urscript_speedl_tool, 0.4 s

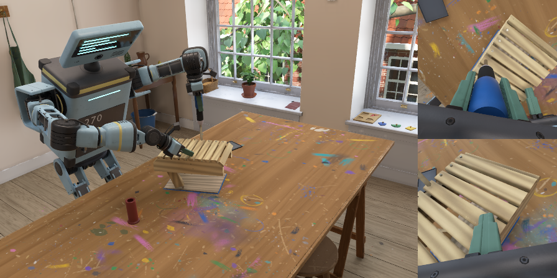R -116 681 1408, 69 60 40, 50 0 -86, 0. L -68 531 1566, 10 99 1, 12 0 -99, 36. Base. Camera 868, -2 40 92, 100 6 0

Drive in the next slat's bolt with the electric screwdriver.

speedl(in_tool([0.000, 0.000, 0.000, 0.00, 0.00, 0.00]), a=5) # right
rq_move(255) # right
speedl(in_tool([0.000, 0.001, 0.003, 0.00, 0.00, 0.00]), a=5) # left
rq_move(194) # left
set_base([0.000, 0.000, 0.000])
